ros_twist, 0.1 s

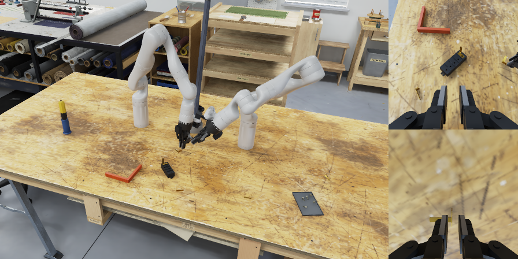R 245 9 50, 12 -8 -99, 54 84 0, 13. L 441 146 235, 0 -67 -74, -100 0 0, 15. Camera 1671 512 1078, -81 -25 -53, -31 95 3

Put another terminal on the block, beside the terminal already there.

right_twist: {linear: {x: 0.008, y: -0.010, z: -0.051}, angular: {x: 0.00, y: -0.02, z: -0.13}}
right_gripper: {position: 0.013}
left_twist: {linear: {x: 0.000, y: 0.000, z: 0.000}, angular: {x: 0.00, y: 0.00, z: 0.00}}
left_gripper: {position: 0.015}
